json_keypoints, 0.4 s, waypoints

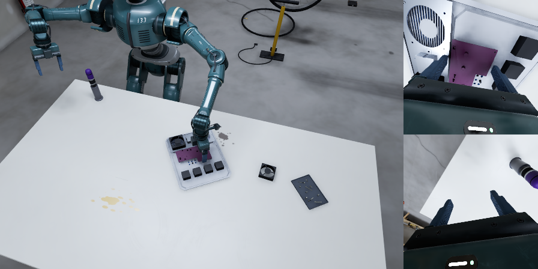R 435 -299 268, 24 0 -97, -81 56 -20, 84. L 520 481 32, 0 -2 -100, 82 58 0, 99. Base. Camera 1260 710 1136, -59 -18 -78, -29 96 0
{"right": {"points": [406.5, -299.5, 384.9, 476.9, -328.6, 278.5, 392.8, -270.2, 258.1]}, "left": {"points": [519.7, 482.5, 151.8, 568.9, 514.9, 31.5, 471.7, 446.3, 32.1]}, "base": [0.0, 0.0, 0.000]}

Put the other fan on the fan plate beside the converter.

{"right": {"points": [406.3, -299.6, 384.8, 476.8, -328.7, 278.5, 392.7, -270.3, 258.0]}, "left": {"points": [519.2, 482.4, 207.4, 568.5, 514.8, 87.1, 471.2, 446.2, 87.7]}, "base": [-0.1, -0.1, 0.000]}
